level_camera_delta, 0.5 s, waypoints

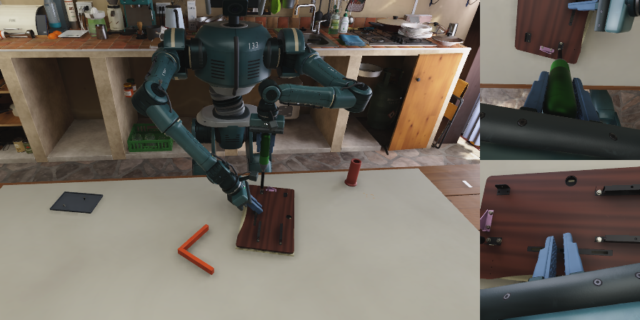R 80 753 839, 65 76 6, 10 0 -100, 12. L 99 583 955, 0 100 0, -99 0 11, 32. Base. Camera 1543, 1 55 83, 100 -2 0

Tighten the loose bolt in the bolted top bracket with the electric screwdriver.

R500500500500500500499 L500502500500500500468 B500500500
